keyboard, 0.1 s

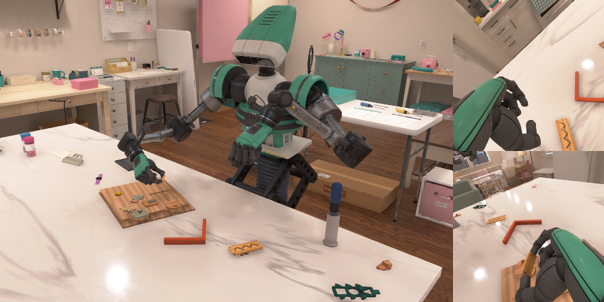R -224 606 1365, 76 64 -4, -3 -2 -100, 23, tips 16 21 106, 17 73 107, 6 45 62, -10 43 56, -22 42 51. L 60 437 1087, -3 100 3, 79 0 61, 14, tips 17 -26 107, 17 -68 108, 6 -43 74, -10 -40 66, -21 -39 60. Base. Camera 713, 1 34 94, 100 -2 0

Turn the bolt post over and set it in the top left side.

R> a3 f6 k1 q4 j5 x15 L> r1 s1 x1
